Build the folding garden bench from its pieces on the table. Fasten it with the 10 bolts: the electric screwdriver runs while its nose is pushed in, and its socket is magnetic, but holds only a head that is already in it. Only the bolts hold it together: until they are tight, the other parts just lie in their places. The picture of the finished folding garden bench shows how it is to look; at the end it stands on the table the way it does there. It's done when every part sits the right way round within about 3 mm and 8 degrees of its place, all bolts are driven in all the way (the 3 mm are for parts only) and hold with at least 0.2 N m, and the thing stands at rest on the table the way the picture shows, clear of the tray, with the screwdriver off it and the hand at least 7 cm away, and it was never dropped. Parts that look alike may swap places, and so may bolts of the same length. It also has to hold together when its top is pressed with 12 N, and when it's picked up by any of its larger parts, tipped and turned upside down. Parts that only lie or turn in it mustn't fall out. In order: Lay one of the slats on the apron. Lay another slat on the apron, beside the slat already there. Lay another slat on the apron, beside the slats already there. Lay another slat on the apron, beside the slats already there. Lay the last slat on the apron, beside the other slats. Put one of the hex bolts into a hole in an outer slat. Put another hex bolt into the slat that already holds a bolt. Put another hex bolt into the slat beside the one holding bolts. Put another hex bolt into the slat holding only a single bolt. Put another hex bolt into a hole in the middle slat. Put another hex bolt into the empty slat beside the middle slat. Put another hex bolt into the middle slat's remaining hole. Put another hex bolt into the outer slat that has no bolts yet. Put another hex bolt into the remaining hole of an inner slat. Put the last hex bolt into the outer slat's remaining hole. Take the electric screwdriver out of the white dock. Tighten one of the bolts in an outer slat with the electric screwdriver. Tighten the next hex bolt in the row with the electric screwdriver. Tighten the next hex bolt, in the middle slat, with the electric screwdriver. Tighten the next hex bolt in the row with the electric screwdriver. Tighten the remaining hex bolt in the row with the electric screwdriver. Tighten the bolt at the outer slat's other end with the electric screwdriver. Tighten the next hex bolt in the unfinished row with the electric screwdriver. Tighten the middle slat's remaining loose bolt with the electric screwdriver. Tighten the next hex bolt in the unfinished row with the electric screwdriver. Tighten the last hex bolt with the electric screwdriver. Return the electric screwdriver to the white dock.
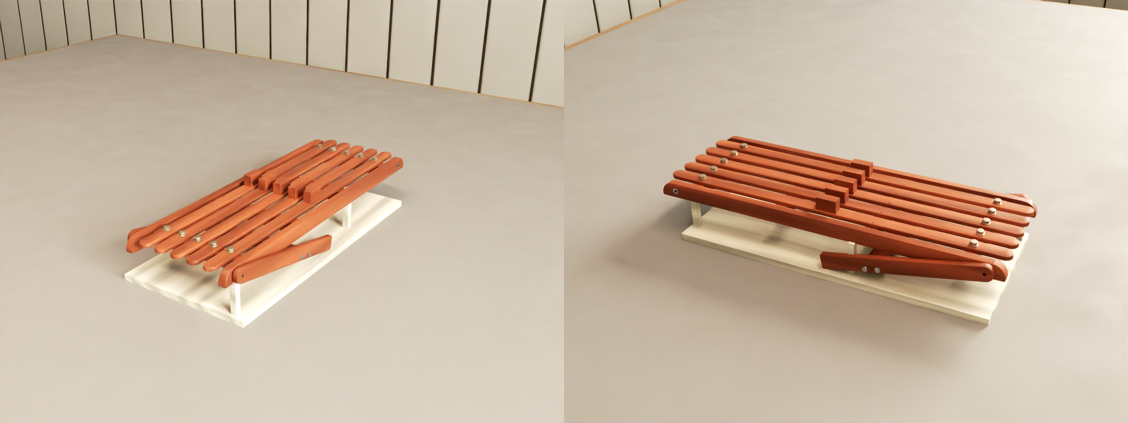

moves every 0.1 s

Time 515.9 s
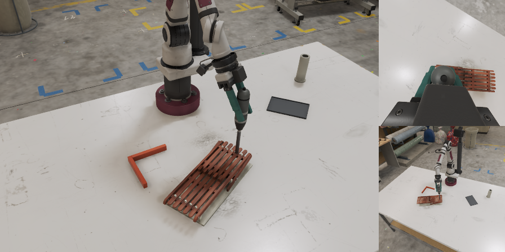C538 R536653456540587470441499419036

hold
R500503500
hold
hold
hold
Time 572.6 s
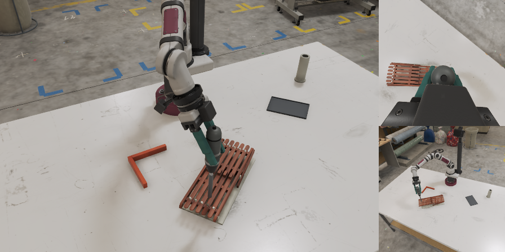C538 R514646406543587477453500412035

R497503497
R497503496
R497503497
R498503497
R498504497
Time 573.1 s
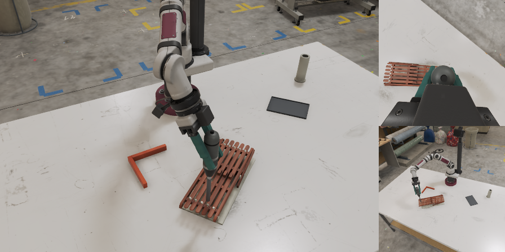C538 R512648405543587477453500412035

R498504498
R499504499
R500504500
R501503501
R500502501
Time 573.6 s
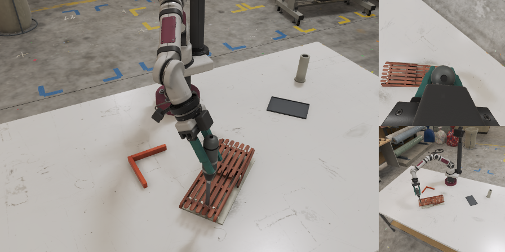C538 R512651404543587477453500412035

R500501500
R500501500
R500502500
R501502499
R501503499
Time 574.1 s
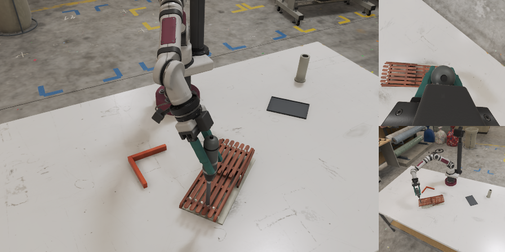C538 R512651404543587477453500412035

hold
R500503500
hold
hold
R500502500
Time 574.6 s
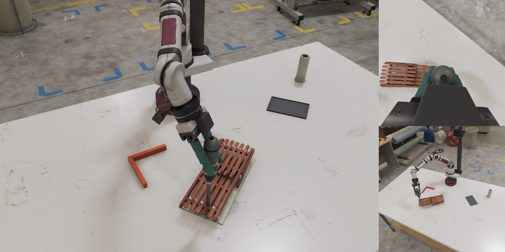C538 R512652404543587477453500412035

hold
R500503501
hold
hold
R500503500
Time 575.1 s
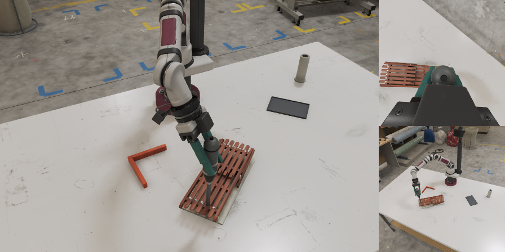C538 R512652404543587477453500412035

hold
hold
hold
hold
hold
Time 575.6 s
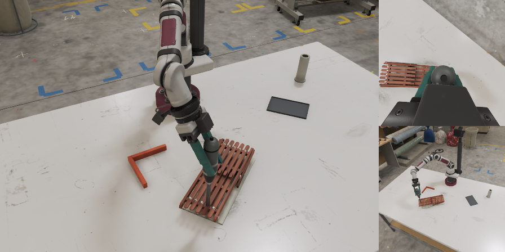C538 R512652404543587477453500412035

hold
hold
R500503500
hold
hold
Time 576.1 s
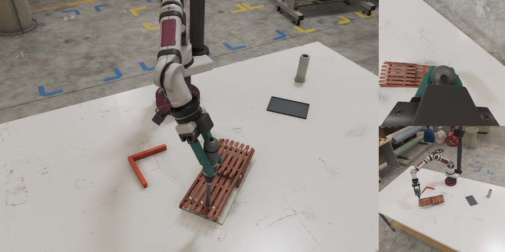C538 R512653404544587477453500412035

hold
R500503500
hold
hold
R500502501
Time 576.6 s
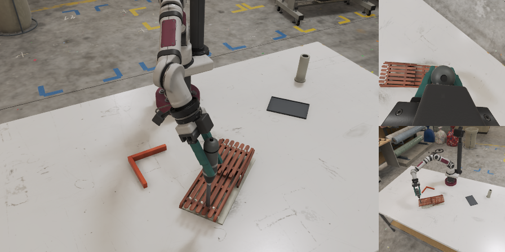C538 R512653404544587477453500412035

hold
hold
R500503500
hold
R500503500
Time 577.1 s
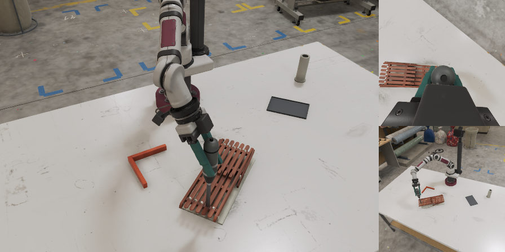C538 R512653404544587477453500412035

hold
R500503501
hold
hold
hold
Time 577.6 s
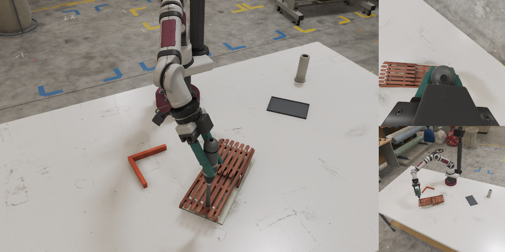C538 R512653404544587477453500412035

R500503500
hold
hold
hold
hold
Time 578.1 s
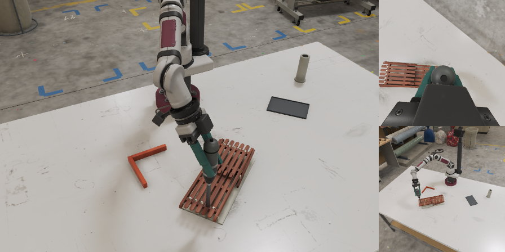C538 R512653404544587477453500412035

hold
hold
hold
hold
hold
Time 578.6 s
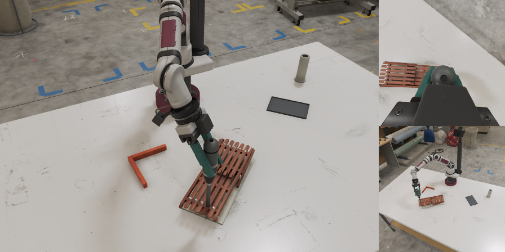C538 R512653404544587477453500412035

hold
R500502501500499501500
R501500501500498501500
R501499501
R500499501
R499499501500499499500
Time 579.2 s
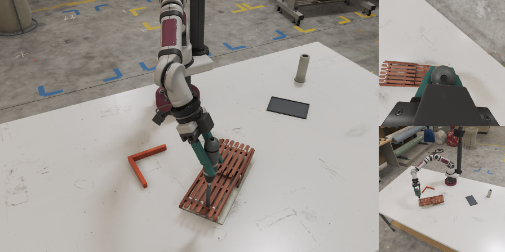C538 R512653404543587477455499411035

R497499501501500497500
R494499500501500496500
R493499500501500494500
R491499500502500493500
R490499500502500493500
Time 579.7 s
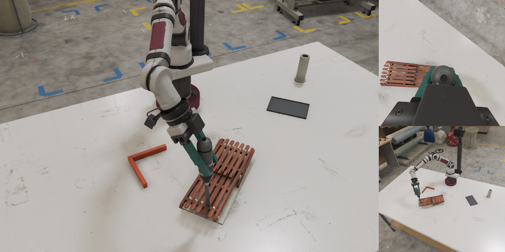C538 R509653404551583478455504411035

R489500499501500492500
R488501499501500492500
R488501499501500493500
R488501499501500493500
R488502499501500493500
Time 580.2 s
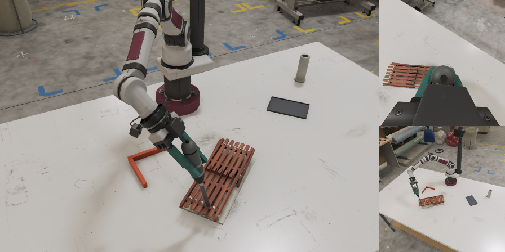C538 R503653404565573479457512411035

R489502499501500493500
R490502499501500493500
R489503500501501493500
R489504500501501493500
R489504500501500494500
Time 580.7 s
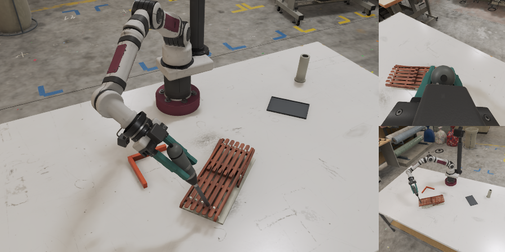C538 R497655404576562479459520411035

R491502500501500496500
R495500500501500499500
R498497500
R501494500500499502500
R505491500500500504500
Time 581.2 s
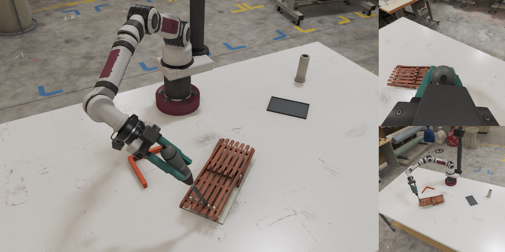C538 R495655404578560480460522411035

R509492503499500508500
R514493505499500512500
R519492507499500515500
R521491507499500516500
R519491506499500515500
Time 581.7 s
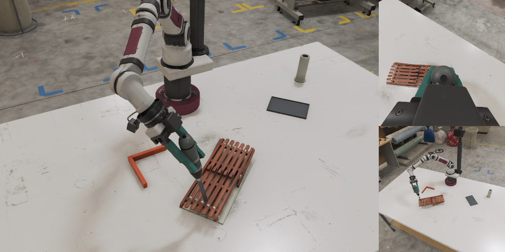C538 R503650406562576478456511411035

R516492505499499513500
R514493505499499511500
R512494504499500509500
R509495503500500507500
R506496501500500505500
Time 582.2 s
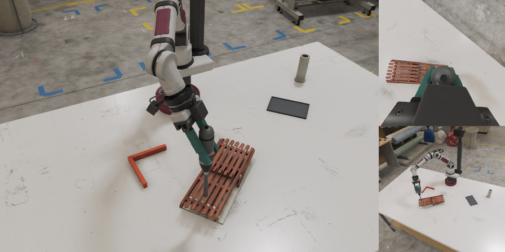C538 R510647408545586478455500411035

hold
hold
hold
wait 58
R499499500
R497501499
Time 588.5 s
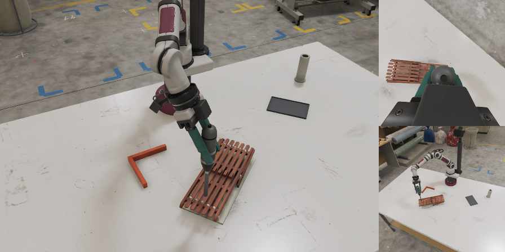C538 R511646408543587477455499411035

R496502498
R496503498
R497503498
R497503498
R498504499
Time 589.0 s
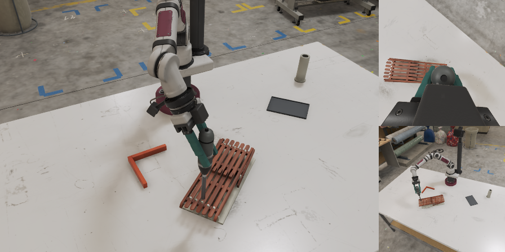C538 R509648407544587478455499411035

R499504499
R499503500
R499503500
R499502500
R500502500
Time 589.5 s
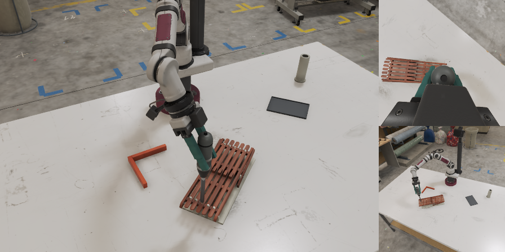C538 R509651407543587477455499411035

R500501500
R500501500
R500501500
hold
R500500501
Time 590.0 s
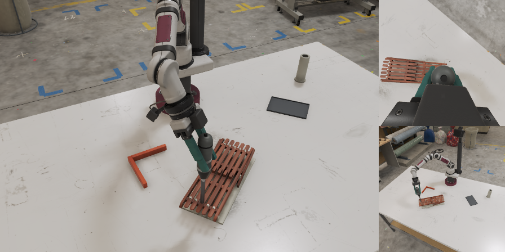C538 R509652407543587477455499411035

hold
R500501500
hold
R500502500
hold
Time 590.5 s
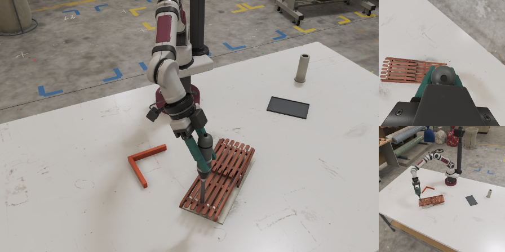C538 R509652407543587477455499411035

R500503500
hold
hold
hold
hold
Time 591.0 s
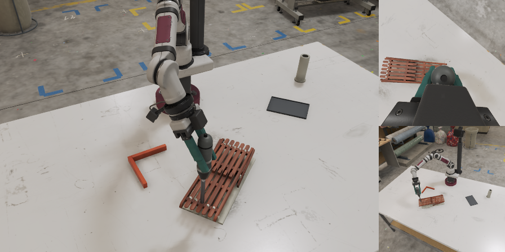C538 R509652407543587477455499411035

R500502500
R500503500
hold
hold
R500503500
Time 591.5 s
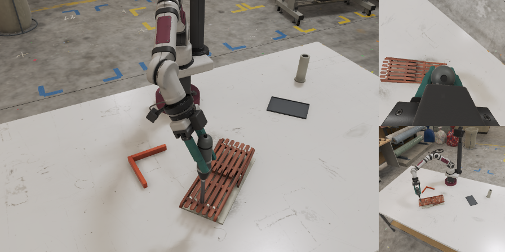C538 R509652407544587477455499411035

hold
hold
hold
hold
hold
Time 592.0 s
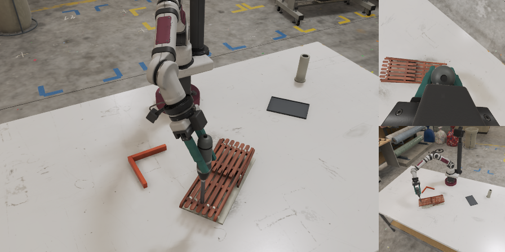C538 R509653407544587477455499411035

R500503500
hold
hold
hold
R500503501
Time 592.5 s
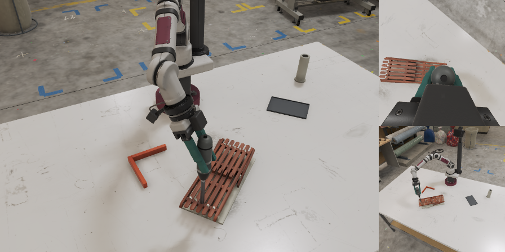C538 R509653407544587477455499411035

hold
hold
R500503500
hold
hold
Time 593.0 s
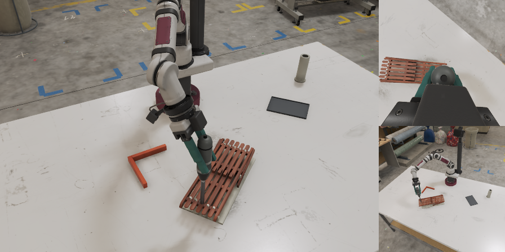C538 R509653407544587477455499411035

hold
hold
R500503501
hold
hold
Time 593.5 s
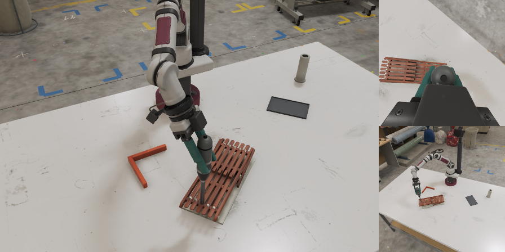C538 R509653407544587477455499411035

R500503500
hold
hold
hold
hold
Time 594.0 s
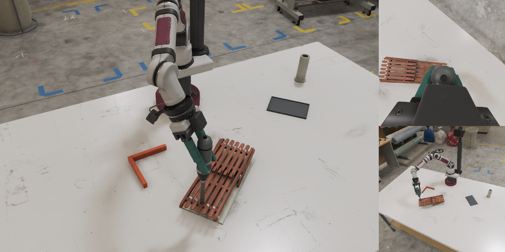C538 R509653407544587477455499411035

hold
hold
hold
hold
hold
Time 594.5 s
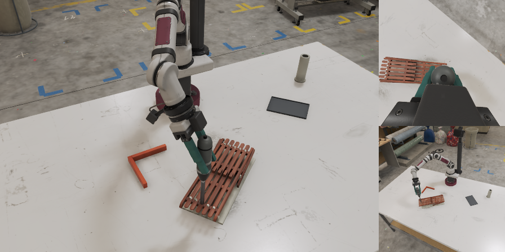C538 R509653407544587477455499411035

hold
R501500501
R501498501
R501498500
R500499500
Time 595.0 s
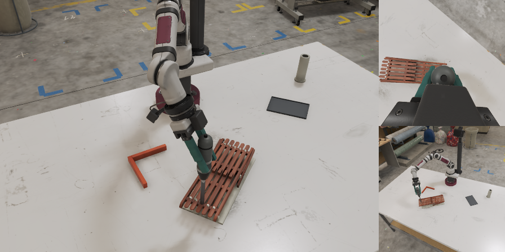C538 R509653407543587477455499411035

R497498500501500498500
R494498500501500495500
R492498500501500494500
R491498499501500494500
R490499499501500493500
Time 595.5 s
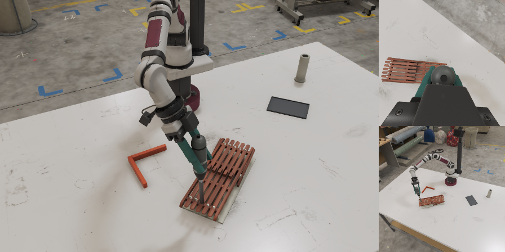C538 R506653407551584479455504411035

R489499499500501492500
R489499498500501492500
R488500498501500493500
R488500498501500493500
R487501499500500493500
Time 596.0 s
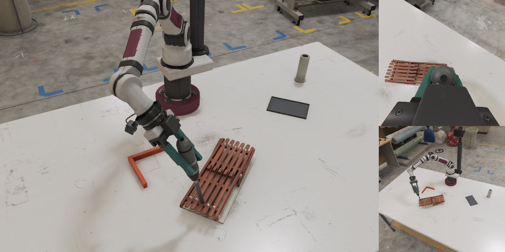C538 R500653406564574479456513411035

R488501499500500493500
R488502499501500493500
R489503499501500493500
R489503500500500493500
R489503500501501493500
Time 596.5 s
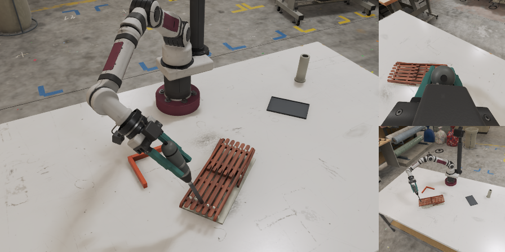C538 R494655406575563480459520411035

R491502499501500495500
R494500499500500498500
R498497500
R501493500500500502500
R505492501500500504500
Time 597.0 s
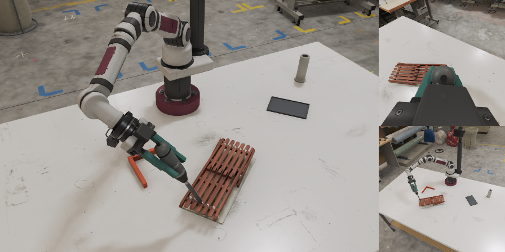C538 R491654406577560480460522411035

R510493503500500507500
R515494505499500511500
R518493507499499514500
R519492507499499516500
R518491506499500515500
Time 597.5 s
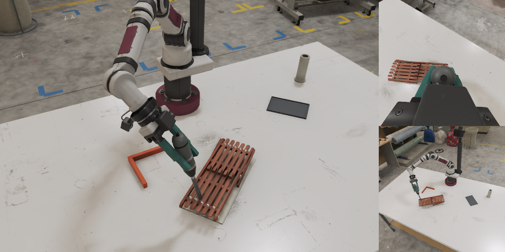C538 R499650408562576479456511411035

R516490506499500514500
R514492505499500512500
R511494504499500509490
R509495503500499507490
R506496503500499505490
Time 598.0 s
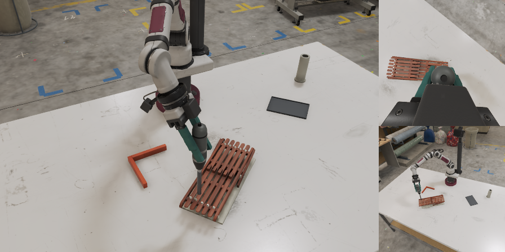C538 R506646410545587478455500411035

R503498502
hold
hold
hold
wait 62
R498501499
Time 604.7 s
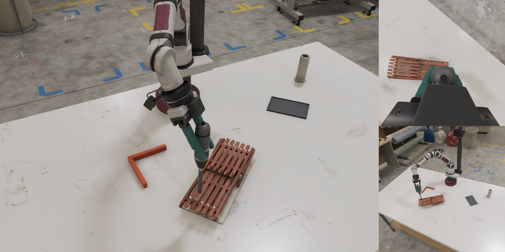C538 R507646410543587478455499411035

R496502498
R495503498
R496503498
R496503498
R497503498
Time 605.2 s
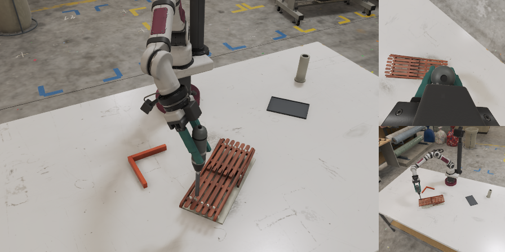C538 R505648409543587478455500411035

R498504499
R499504499
R499503499
R500503500
R500502500
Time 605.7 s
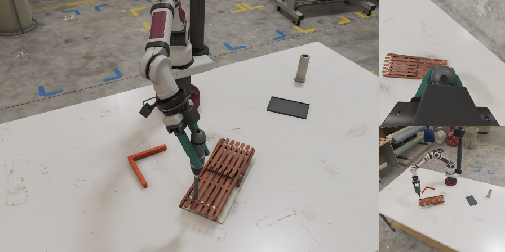C538 R505651409543587478455499411035

R500501500
R500501500
R500501500
R500502499
R501502499
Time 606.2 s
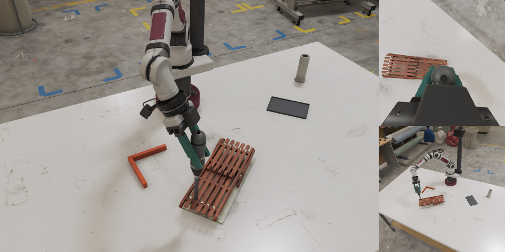C538 R505651409543587478455500411035

hold
R501502500
hold
R500502500
R500503500
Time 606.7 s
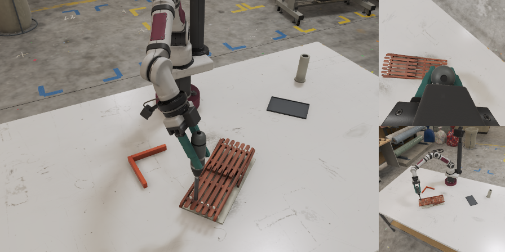C538 R505652409543588478455499411035

hold
hold
R499502500
hold
hold
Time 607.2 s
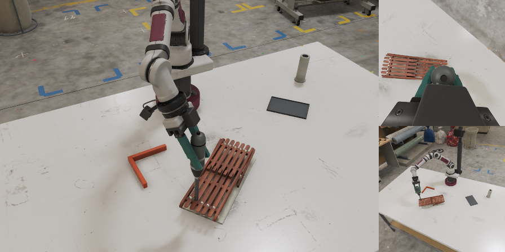C538 R505652409544587478455500411035

R500503500
hold
R499503501
hold
hold
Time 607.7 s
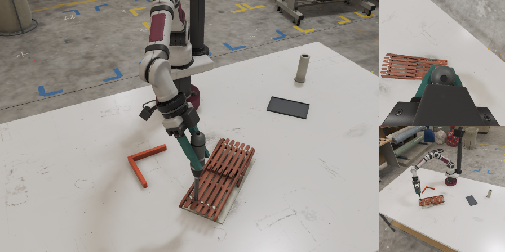C538 R505652409544587477455499411035

R500503500
hold
hold
hold
R499503500
